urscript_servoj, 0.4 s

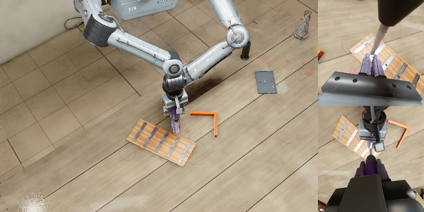R joints 108 2 -128 89 -52 19 -8, 489 -15 249, 0 0 -100, -8 100 0, 33. L joints 56 19 -112 94 1 -66 -77, 473 -12 79, 71 -13 -69, -17 -99 0, 10. Torso joints 674. Base. Camera 1356 -250 1563, -57 11 -81, 28 96 -7
servoj([1.8885, 0.0367, -2.2403, 1.5582, -0.9152, 0.3284, -0.1349]) # right
rq_move(164) # right
servoj([0.9695, 0.3335, -1.9550, 1.6364, 0.0113, -1.1467, -1.3369]) # left
rq_move(227) # left
set_torso([0.674])
set_base([0.000, 0.000, 0.0000])

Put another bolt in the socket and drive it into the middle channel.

servoj([1.8899, 0.0369, -2.2392, 1.5591, -0.9159, 0.3292, -0.1342]) # right
rq_move(255) # right
servoj([0.9762, 0.3536, -2.0032, 1.7073, 0.0616, -1.1945, -1.3192]) # left
set_base([0.000, 0.000, -0.0001])
